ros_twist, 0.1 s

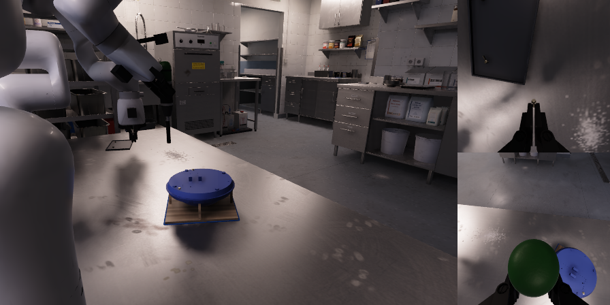R 373 127 282, 70 10 -71, 14 -99 0, 33. L 396 535 66, -1 -1 -100, 98 -19 -1, 2. Camera 101 -587 343, 54 79 -30, 83 -56 1

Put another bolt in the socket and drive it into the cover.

right_twist: {linear: {x: 0.000, y: 0.001, z: 0.000}, angular: {x: 0.00, y: 0.00, z: 0.00}}
right_gripper: {position: 0.000}
left_twist: {linear: {x: 0.022, y: -0.114, z: 0.006}, angular: {x: 0.10, y: -0.03, z: -1.14}}
left_gripper: {position: 0.001}
